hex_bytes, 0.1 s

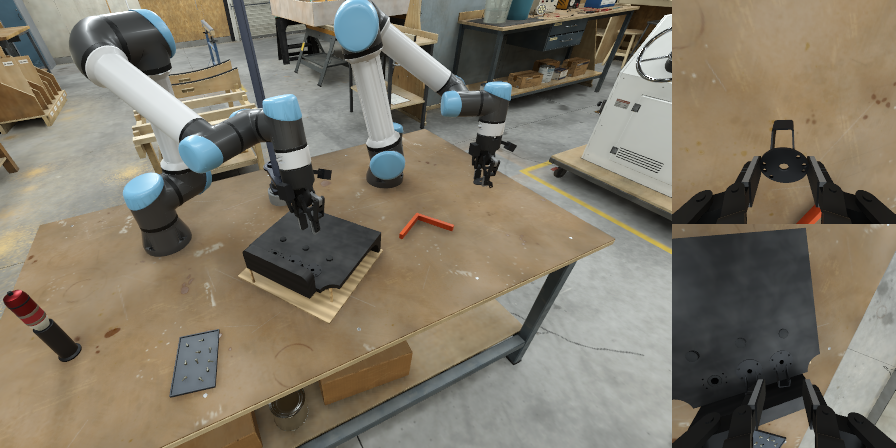R -93 512 648, 12 97 -21, 71 -23 -67, 40. L 467 611 989, 0 99 -13, 14 -13 -98, 48. Camera 724, -3 63 78, 100 5 0

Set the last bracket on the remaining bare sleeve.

8717EE7B775D8937E187C73783B7D67AA7258448C3
